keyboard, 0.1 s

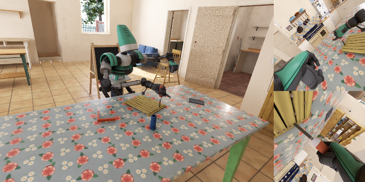R 262 505 1167, 45 13 -88, 86 21 47, 0, tips 33 78 95, 29 110 121, 6 34 70, -9 30 66, -21 29 65. L 387 415 1538, 6 96 -25, -21 26 94, 3, tips 18 -34 107, 18 -60 108, 6 -43 74, -10 -40 66, -21 -39 59. Base. Camera 1424, 2 38 92, 100 -6 0

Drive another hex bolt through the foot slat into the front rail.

R> r2 w1 L> x1
